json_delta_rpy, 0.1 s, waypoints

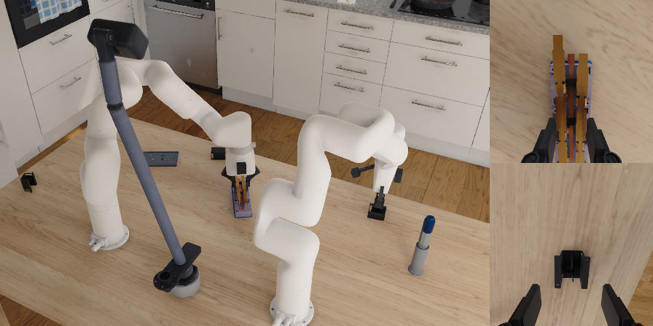R 566 -435 91, 0 0 -100, 98 18 0, 70. L 436 31 72, 1 -1 -100, 53 -85 1, 37. Camera -847 -647 1240, 71 37 -60, 46 -89 0

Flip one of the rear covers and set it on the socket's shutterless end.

{"right": {"position": {"x": 0.1, "y": 0.1, "z": 0.0}}, "left": {"position": {"x": 0.0, "y": 0.0, "z": 0.1}, "rotation": {"roll": 0.3, "pitch": 0.2, "yaw": 0.5}, "grip": 0.45}}
